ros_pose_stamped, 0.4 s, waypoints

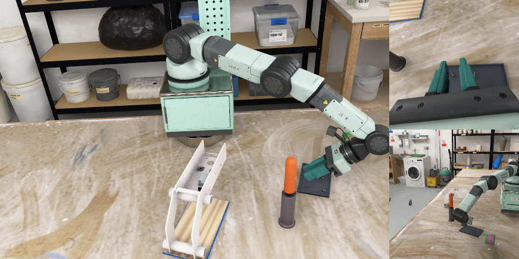R 326 349 815, -13 -78 -61, -99 17 0, 24. Camera 1247 88 1579, -84 -8 -54, -4 100 -8
pose: {position: {x: 0.3259, y: 0.3493, z: 0.8147}, orientation: {x: 0.577, y: -0.687, z: 0.284, w: 0.337}}
gripper: {position: 0.0242}

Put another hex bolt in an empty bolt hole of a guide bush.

pose: {position: {x: 0.3327, y: 0.3492, z: 0.7975}, orientation: {x: 0.696, y: -0.502, z: 0.417, w: 0.301}}
